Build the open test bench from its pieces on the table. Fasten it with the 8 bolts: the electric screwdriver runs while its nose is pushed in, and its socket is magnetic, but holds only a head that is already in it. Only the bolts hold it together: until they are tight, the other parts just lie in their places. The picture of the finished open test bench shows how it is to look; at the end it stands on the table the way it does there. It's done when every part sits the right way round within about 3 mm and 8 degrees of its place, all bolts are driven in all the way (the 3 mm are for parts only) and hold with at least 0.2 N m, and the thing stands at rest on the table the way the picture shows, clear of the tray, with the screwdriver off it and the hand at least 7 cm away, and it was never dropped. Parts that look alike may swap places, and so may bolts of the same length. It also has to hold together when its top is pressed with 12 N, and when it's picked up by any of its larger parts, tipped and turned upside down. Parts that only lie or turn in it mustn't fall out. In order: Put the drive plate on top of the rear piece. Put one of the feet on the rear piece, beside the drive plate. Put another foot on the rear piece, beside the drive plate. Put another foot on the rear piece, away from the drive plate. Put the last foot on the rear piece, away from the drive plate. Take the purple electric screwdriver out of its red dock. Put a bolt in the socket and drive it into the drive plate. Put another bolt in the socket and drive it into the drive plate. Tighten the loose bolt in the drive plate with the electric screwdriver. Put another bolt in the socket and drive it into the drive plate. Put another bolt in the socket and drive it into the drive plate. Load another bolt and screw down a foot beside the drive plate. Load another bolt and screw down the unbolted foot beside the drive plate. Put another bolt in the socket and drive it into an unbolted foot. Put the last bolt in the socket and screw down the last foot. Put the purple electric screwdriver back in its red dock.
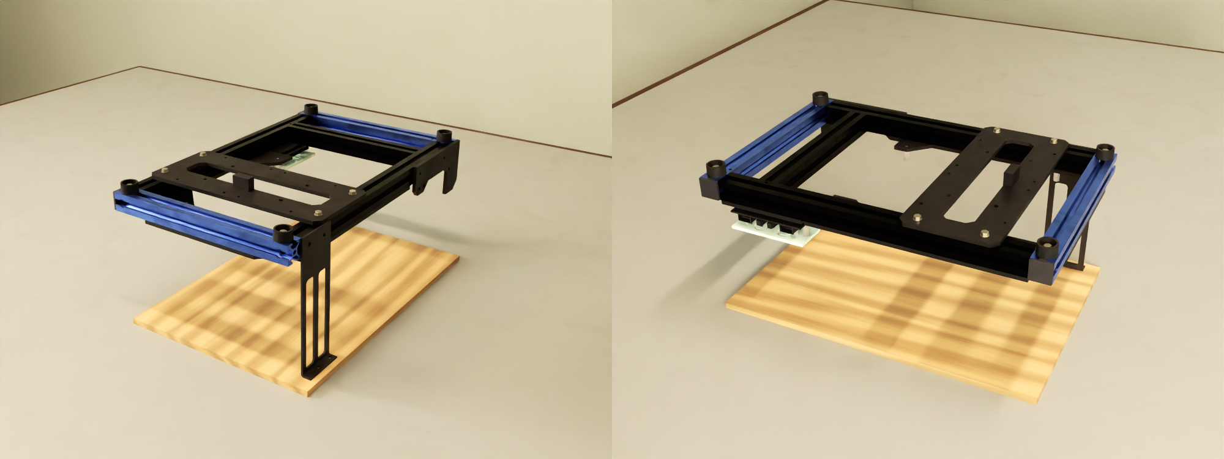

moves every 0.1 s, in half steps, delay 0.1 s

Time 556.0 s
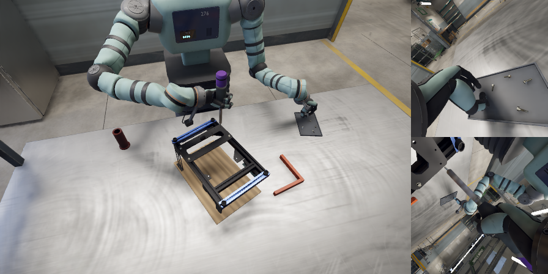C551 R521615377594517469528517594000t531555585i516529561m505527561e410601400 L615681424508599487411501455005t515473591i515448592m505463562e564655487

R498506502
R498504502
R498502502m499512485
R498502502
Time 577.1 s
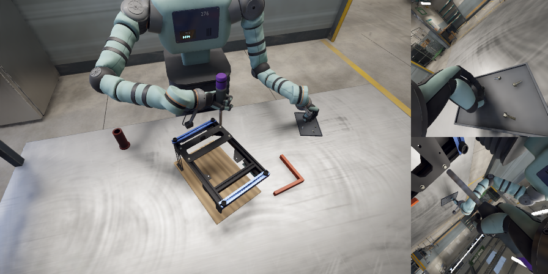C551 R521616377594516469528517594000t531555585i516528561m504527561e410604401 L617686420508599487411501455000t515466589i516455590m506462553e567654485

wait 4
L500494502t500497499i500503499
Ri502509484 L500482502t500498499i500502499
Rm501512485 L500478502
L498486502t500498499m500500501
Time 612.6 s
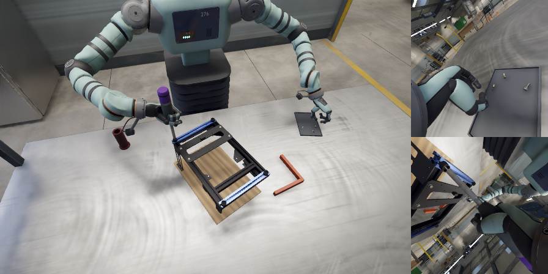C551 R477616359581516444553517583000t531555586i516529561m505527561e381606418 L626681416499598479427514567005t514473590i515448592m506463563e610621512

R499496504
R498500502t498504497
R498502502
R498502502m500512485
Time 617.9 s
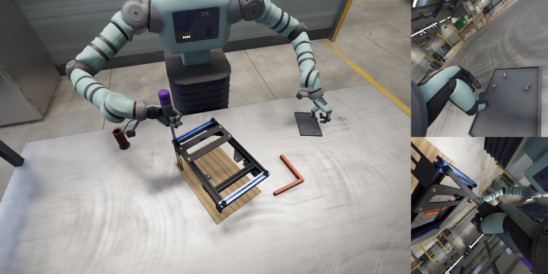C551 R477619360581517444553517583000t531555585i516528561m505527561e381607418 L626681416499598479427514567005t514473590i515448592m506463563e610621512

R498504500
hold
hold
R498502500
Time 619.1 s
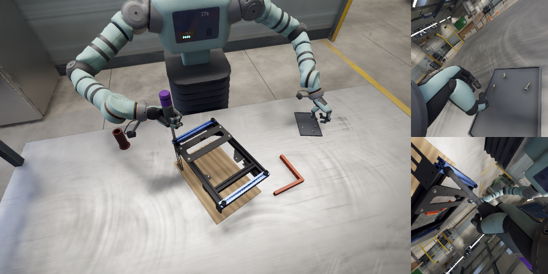C551 R477620360581517444553517583000t531555586i516528561m505527561e381607418 L626681416499598479427514567005t514473590i515448592m506463563e610621512

hold
hold
hold
R498502500
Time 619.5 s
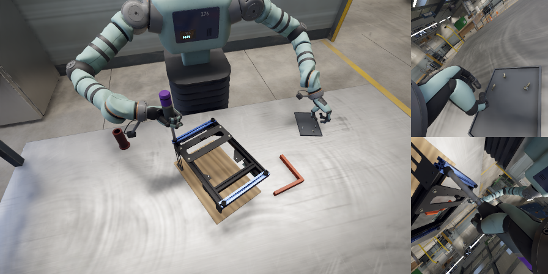C551 R477620360581517444553517583000t531555586i516528561m505527561e381607418 L626681416499598479427514567005t514473590i515448592m506463563e610621512

hold
hold
R498504500
hold
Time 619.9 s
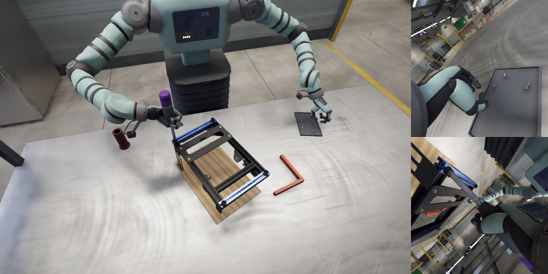C551 R477620359581517444553517583000t531555586i516529561m505527561e382607418 L626681416499598479427514567005t514473590i515448592m506463563e610621512

Rt498504498
hold
hold
Ri501509485e500498502
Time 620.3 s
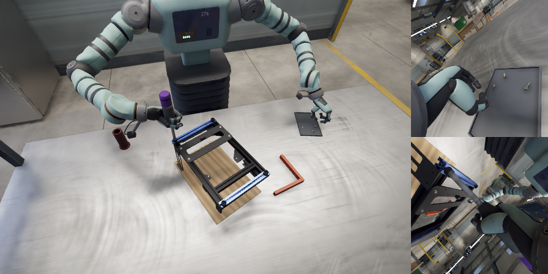C551 R477620359581517444553517583000t531555586i516529561m505527561e382608418 L626681416499598479427514567005t514473590i515448592m506463563e610621512

hold
hold
R498504502
hold
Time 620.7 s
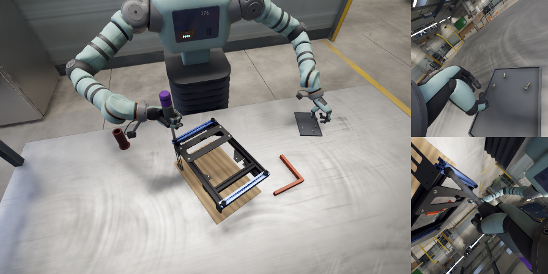C551 R477620360581517444553517583000t531555586i516529561m505527561e382607418 L626681416499598479427514567005t514473590i515448592m506463563e609620512

hold
R498502500i502509485
hold
Rt498504497
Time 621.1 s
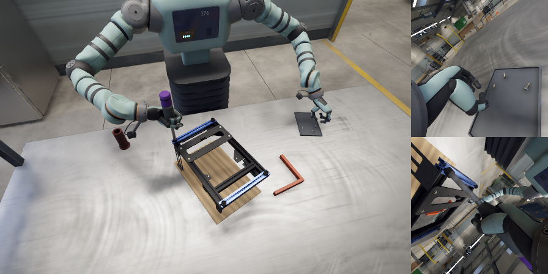C551 R477620360581517444553517583000t531555586i516529561m505527561e382607418 L626681416499598479427514567005t514473590i515448592m506463563e609620512

R498504500
hold
Rm500512485
hold
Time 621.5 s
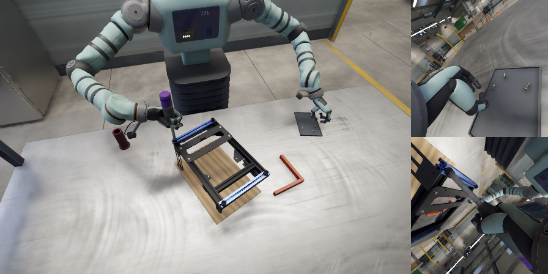C551 R477621360581517445553517583000t530555585i516529562m504528561e382607418 L626681416499598479427514567005t514473590i515448592m506463563e609620512

hold
Ri503509485
Rt498503499
hold
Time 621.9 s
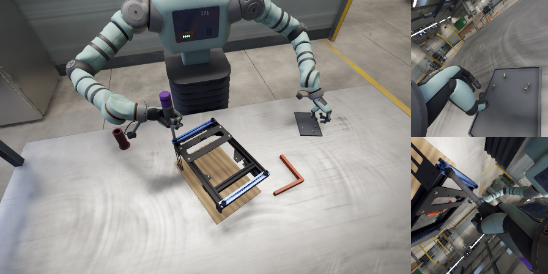C551 R477621359581518444553517583000t531555585i516529562m504528561e382607418 L626681416499598479427514567005t514473590i515448592m506463563e609620512

hold
hold
R497490503
R497470503
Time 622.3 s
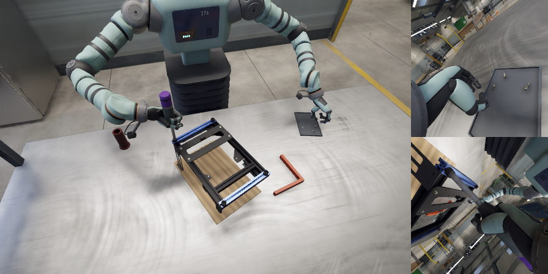C551 R477621359581518444553517583000t531555586i517529562m504528561e382607418 L626681416499598479427514567005t514473590i515448592m506463563e609620512

R497468503
L498496502
R499490504m501511484
hold
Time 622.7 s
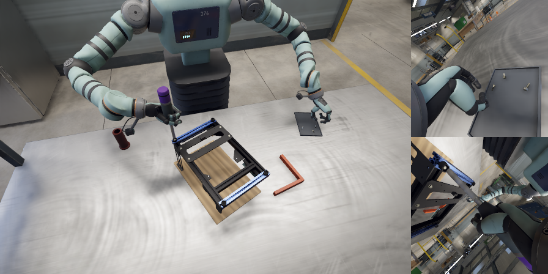C551 R476616360581516444553517583000t531555586i517529562m505528561e381605418 L626681416499598479427514567005t514473590i515448592m506463563e610620512

Ri502509484
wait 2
Rm500512485
hold
Rt497504498i501509484m499512485
hold
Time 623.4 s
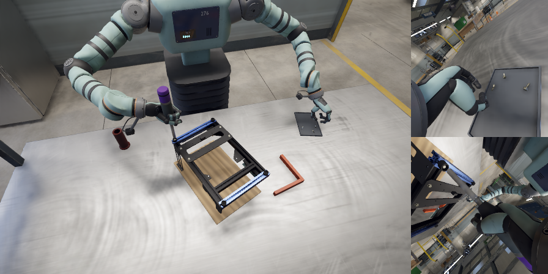C551 R477616360581516444553517583000t531555586i517529561m505527561e381605418 L626681416499598479427514567005t514473590i515448592m506463563e609620512

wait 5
Ri502509484
hold
hold
Rt498504497
hold
hold
hold
Rm501512485
hold
hold
hold
Rm500512485
Rt498503499
hold
hold
hold
Ri503509484
hold
Rm499512485
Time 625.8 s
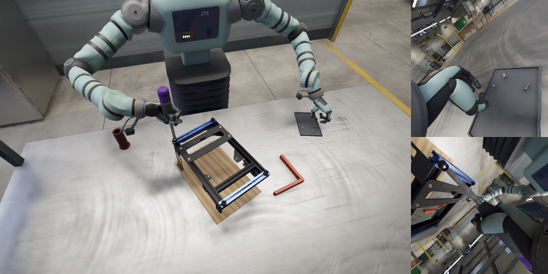C551 R477616360581516444553517583000t531555586i517529561m505527561e381605418 L626681416499598479427514567005t514473590i515448592m506463563e609620512

Rt498503498i502509484
hold
hold
hold
Rm500512485
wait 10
Ri501509484
hold
Rm501512485
hold
hold
Ri502509484m500512485
hold
Rt498504498
hold
hold
hold
hold
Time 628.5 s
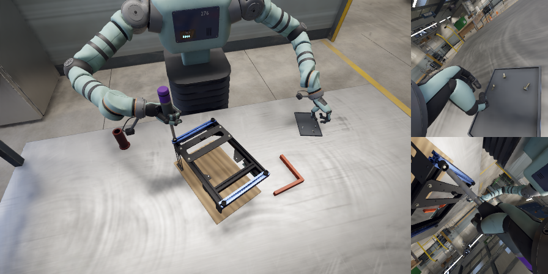C551 R477616360581516444553517583000t531555585i516529561m505527561e381605418 L626681416499598479427514567005t514473590i515448592m506463563e609620512

hold
hold
hold
hold
Rm499512485
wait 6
Rm500512485
hold
hold
hold
hold
Rm501512485
hold
hold
hold
hold
L498498500502502500500
L496500499502504500500
L495500497500506500500
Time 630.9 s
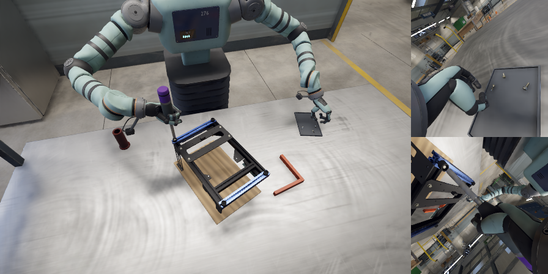C551 R477616360581516444553517583000t531555585i516529561m505527561e381605418 L626682416499598480428513568005t514473590i515448592m506463563e610620512

Rm499512485 L495500495498506500500
L495502495498508500500
L493504495500508500500
L493502495500508500500
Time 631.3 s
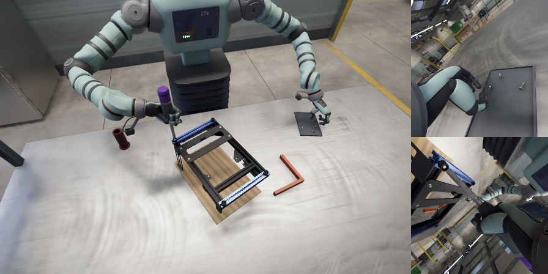C551 R477616360581516444553517583000t531555585i516529561m504527561e381605418 L625683414497598479432513572005t514473590i515448592m506463563e610620511

L495502495500508500500
L495504495500508500500
L495504497500508500500
L496504499
